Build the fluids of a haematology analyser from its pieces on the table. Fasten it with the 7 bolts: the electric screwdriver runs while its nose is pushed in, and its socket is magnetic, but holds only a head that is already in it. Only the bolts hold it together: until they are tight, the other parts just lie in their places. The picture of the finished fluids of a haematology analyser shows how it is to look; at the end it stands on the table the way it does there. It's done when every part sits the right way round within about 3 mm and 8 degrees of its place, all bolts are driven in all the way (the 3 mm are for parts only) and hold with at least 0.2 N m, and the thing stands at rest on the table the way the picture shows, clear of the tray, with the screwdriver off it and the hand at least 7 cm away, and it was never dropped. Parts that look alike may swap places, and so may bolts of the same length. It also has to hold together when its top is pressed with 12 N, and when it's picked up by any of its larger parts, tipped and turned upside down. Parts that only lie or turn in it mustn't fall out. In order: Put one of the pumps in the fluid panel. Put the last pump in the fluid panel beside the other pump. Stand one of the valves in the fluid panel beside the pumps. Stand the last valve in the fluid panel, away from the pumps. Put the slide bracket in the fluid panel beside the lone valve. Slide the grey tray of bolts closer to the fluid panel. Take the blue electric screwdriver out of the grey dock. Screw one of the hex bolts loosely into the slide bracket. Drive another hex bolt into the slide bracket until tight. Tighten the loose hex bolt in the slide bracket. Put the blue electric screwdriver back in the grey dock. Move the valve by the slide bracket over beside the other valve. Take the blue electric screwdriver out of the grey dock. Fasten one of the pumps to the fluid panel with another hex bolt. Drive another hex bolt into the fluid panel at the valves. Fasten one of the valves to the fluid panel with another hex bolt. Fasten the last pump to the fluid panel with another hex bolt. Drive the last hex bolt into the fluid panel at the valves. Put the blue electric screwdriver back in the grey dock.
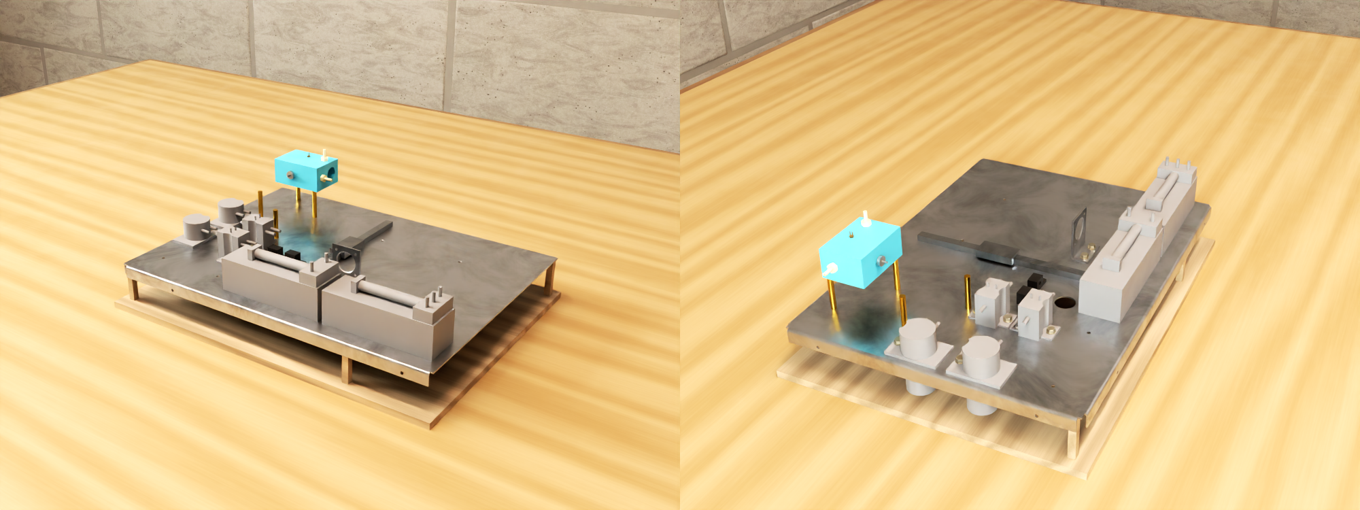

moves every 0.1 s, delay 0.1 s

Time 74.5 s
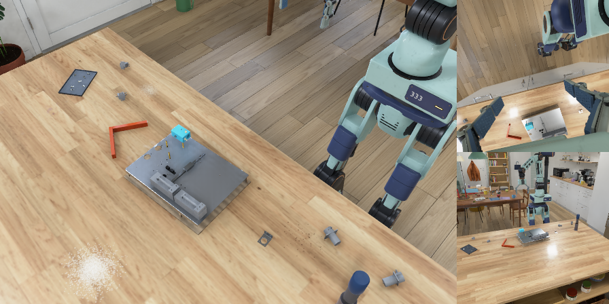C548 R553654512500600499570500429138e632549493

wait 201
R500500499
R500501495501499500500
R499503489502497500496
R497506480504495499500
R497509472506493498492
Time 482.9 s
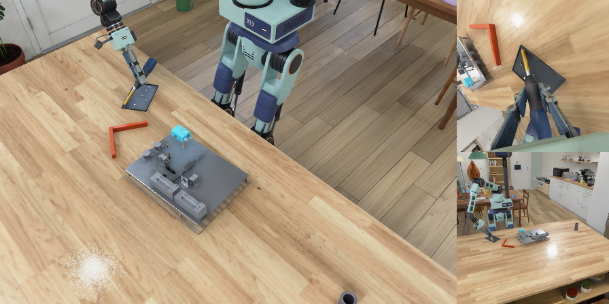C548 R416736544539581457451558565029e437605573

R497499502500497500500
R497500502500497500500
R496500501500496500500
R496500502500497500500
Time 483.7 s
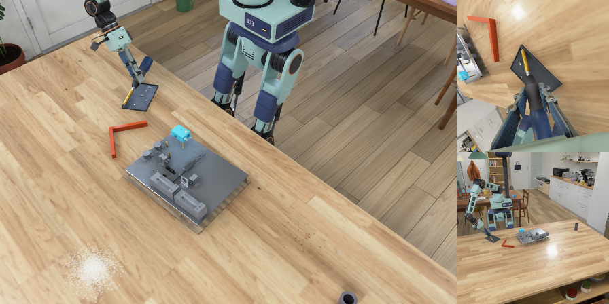C548 R414736545541583463442555559029e437607569

R499499499507495510500
R499500499507494511500
R499500500506494511500
R499500500506494511500e514484481
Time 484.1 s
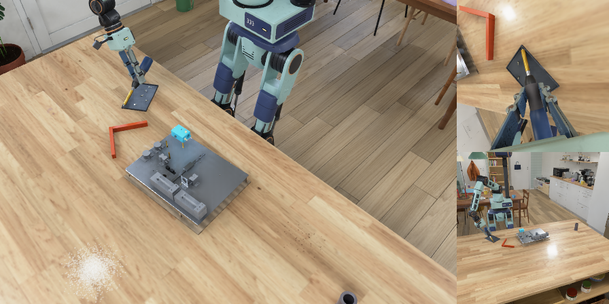C548 R414736545529592474429539558029e443598562

R499500500507494512500e516485475
R500500500507494512500
R499500500507494512500
R499500500507494511500
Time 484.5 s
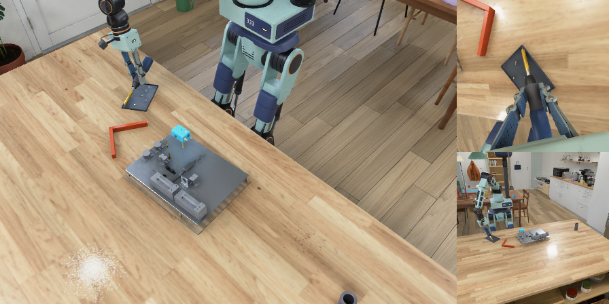C548 R414736545513598484418520553029e450591555

R499499500507495511500
R499499500507495511500
R499500501507494511500
R499500501507494512500e514495481
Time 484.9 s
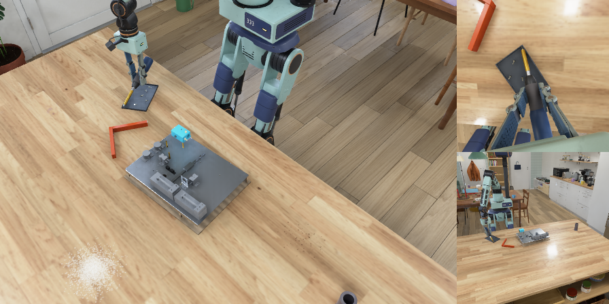C548 R414736545497600494411500546029e455587549

R499501501507494512500
R499500501507494511500
R500500501507495511500
R500501501507495511500
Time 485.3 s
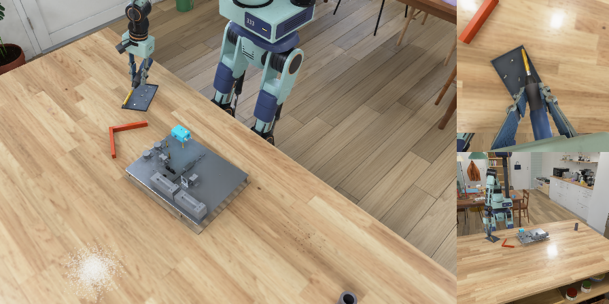C548 R414736545478598502409479536029e460585545

R499501500507494511500
R499501501507494511500
R500501500507495511500
R500501500508495511500
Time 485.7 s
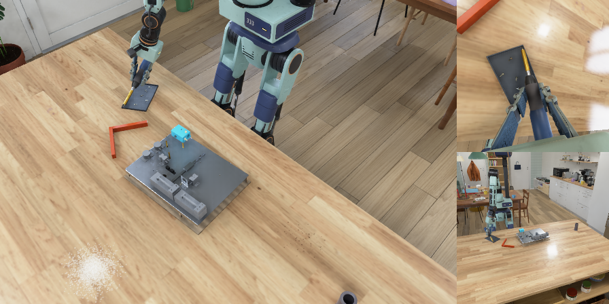C548 R415736545461592508412460525029e462586540

R500501501507494511500
R500502501507495511500
R500501501506496509500
R500500501505497506500
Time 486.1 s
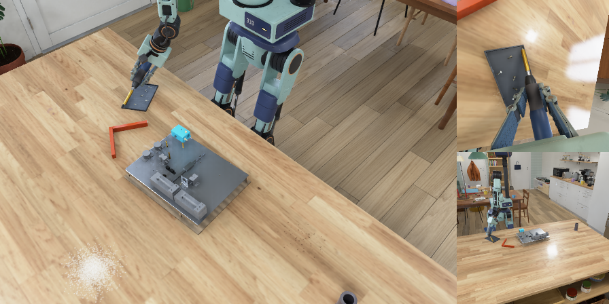C548 R415736545445583511418444513029e464591532

R501498502
R502496502
R504490500501504500500
R507485498500507500500
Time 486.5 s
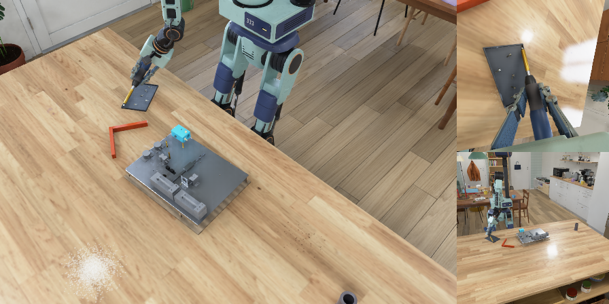C548 R415734546443581514420442513029e467590529

R508485497500507500500
R506488498500505500500
R504494498500503500500
R501497499
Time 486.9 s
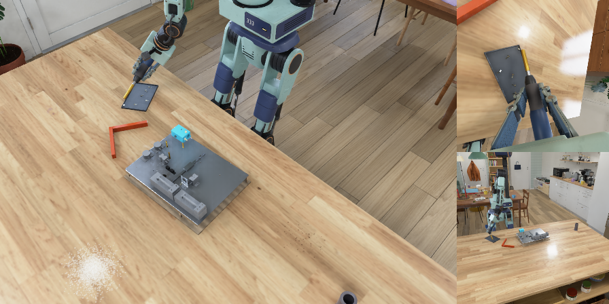C548 R418729544445581518421442519029e474586527

R500499500
hold
hold
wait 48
R499501501501498500500
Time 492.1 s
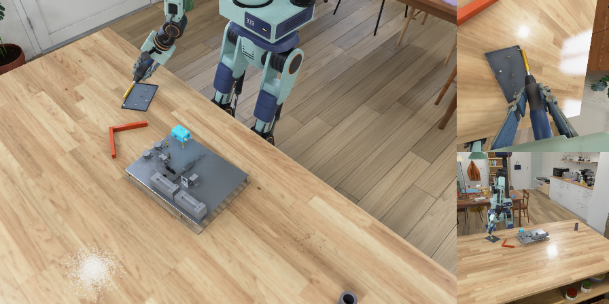C548 R418729544445581518421442520029e474586527

R497504502501496500500
R496508502501495499500
R495509502501493499500
R495509501501494500500
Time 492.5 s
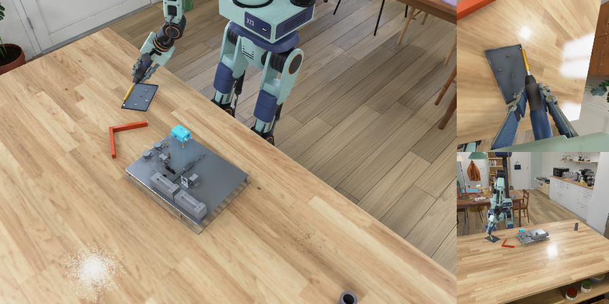C548 R416732545444581515419442512029e470588528

R497508499501496500500
R499504498
R501501498500502500500
R502500497499503500500
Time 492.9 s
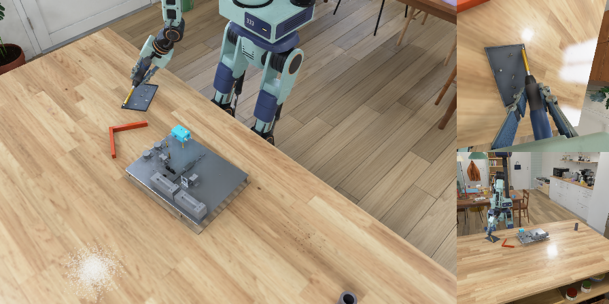C548 R415735545444581515419442510029e468591528

R502501497500503500500
R502501498500504500500
R503500498499504500500
R503499498499503500500
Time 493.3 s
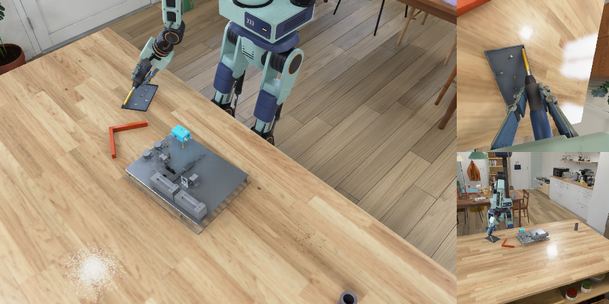C548 R416735544445582517420442515029e469591526

R502499498500503501500
hold
R499500500500499500500
R497500501500497500500
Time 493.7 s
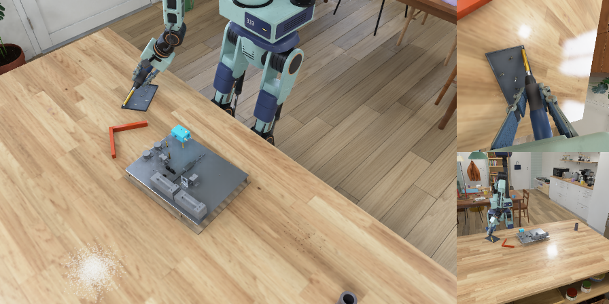C548 R416735543444581518420442517029e470592525

R497500501500496500500
R497499501500496500500
R497499501500497500500
R497500500500497499500
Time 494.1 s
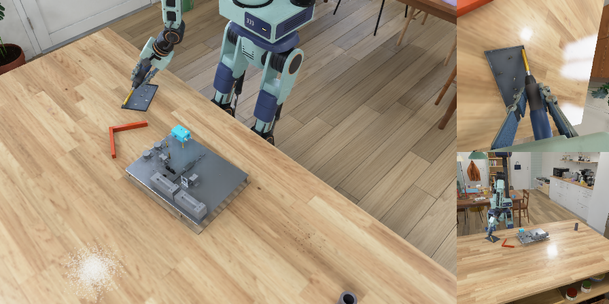C548 R415735544444581514419442513029e468591527

R497500500499498499500
R497500499498501496500
R498500498497504493500
R499500500496506490500
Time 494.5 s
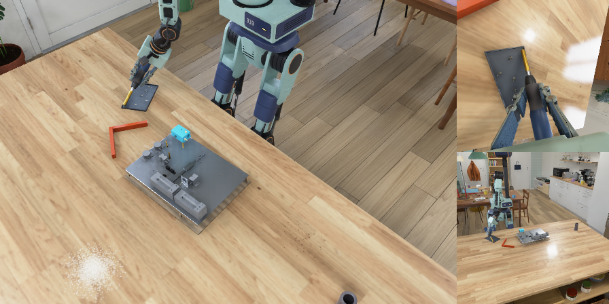C548 R414735544450586512416448515029e466589532

R499501500494506489500
R499501500494507489500
R499501500494507489500
R499501500495507488500
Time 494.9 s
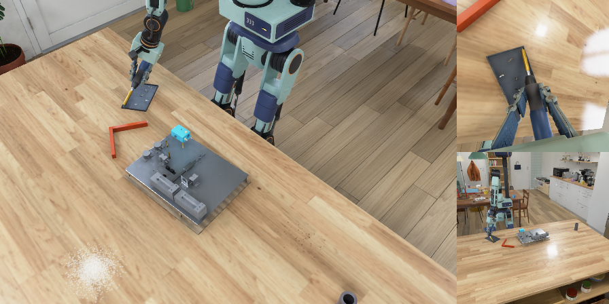C548 R414735544466594508410465527029e463585538

R500501500495507488500
R500501499495507489500
R500501499494507489500
R500501500494507488500
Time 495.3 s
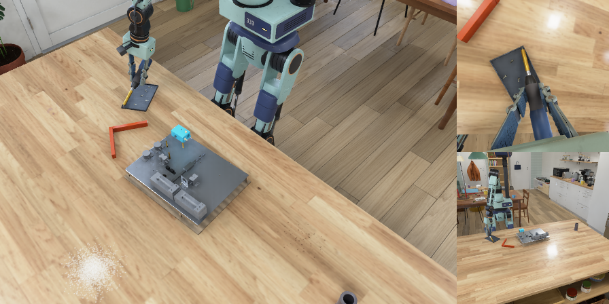C548 R414735544484599501409485538029e461586541

R499501500494507488500
R500500500495507488500
R500500500495507488500
R500501500495507488500
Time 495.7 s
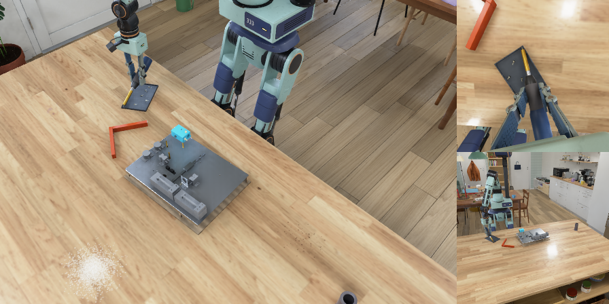C548 R414735544500600494412503547029e458588543

R499501500494506489500
R499501500494507489500
R499500500495507488500
R499500500495507488500
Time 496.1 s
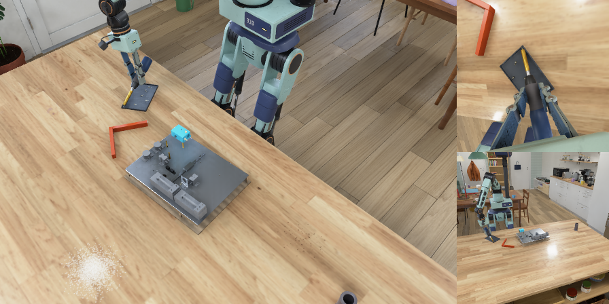C548 R413735544519597483420525554029e450595548

R499501500495507489500
R499501500495507489500
R499501500495507488500
R499501500494507489500
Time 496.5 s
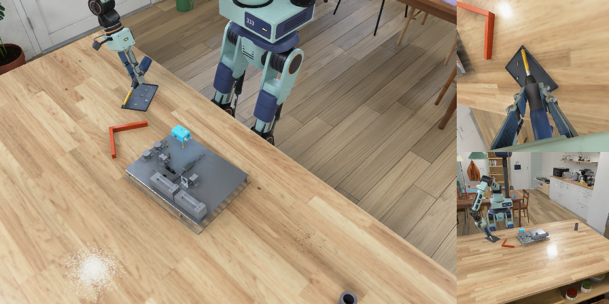C548 R413735544534590472432544558029e443603554

R499501500494507489500
R499500499496506491500
R499500499497505494500
R500499500499503497500
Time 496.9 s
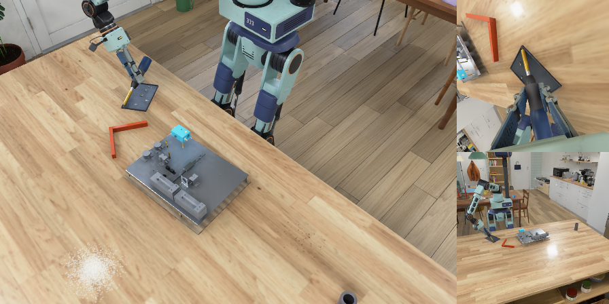C548 R413735544544582463444557560029e438611559

R500497501
R502494501500502500500
R504491501500503500500
R505488501500505500500
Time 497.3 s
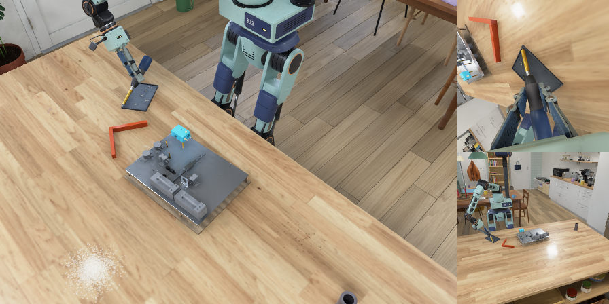C548 R414734545543581461446558561029e438609560

R506485499500506500500
R506487499500505500500
R503491498501504499500
R501495499
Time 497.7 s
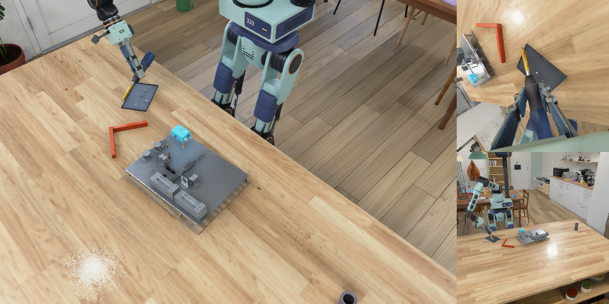C548 R416729544540582458451558566029e441602560

hold
R500499500499500500500
hold
hold
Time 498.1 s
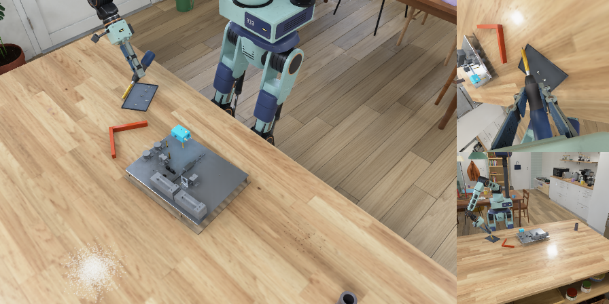C548 R416728544540581458452558565029e441602560

hold
hold
hold
hold
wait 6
